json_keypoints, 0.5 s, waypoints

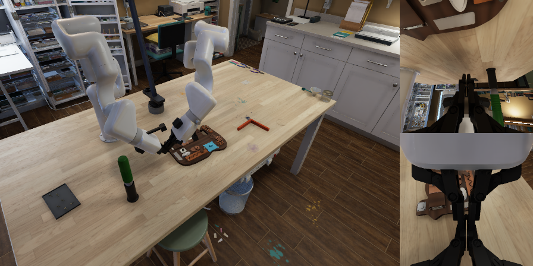R 429 -234 106, 21 67 -71, 96 -30 0, 2. L 439 -202 130, -21 -68 -71, 96 -30 0, 6. Camera 1099 -630 826, -57 53 -63, 66 75 2
{"right": {"points": [404.4, -314.8, 191.2, 419.0, -230.8, 106.0, 439.7, -237.3, 106.0]}, "left": {"points": [464.7, -120.5, 214.5, 451.8, -205.6, 129.8, 426.9, -197.9, 129.9]}}

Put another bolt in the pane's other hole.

{"right": {"points": [404.3, -315.5, 190.5, 415.5, -229.8, 106.0, 443.2, -238.4, 105.9]}, "left": {"points": [465.1, -120.3, 214.4, 449.4, -204.5, 129.8, 430.0, -198.6, 129.8]}}
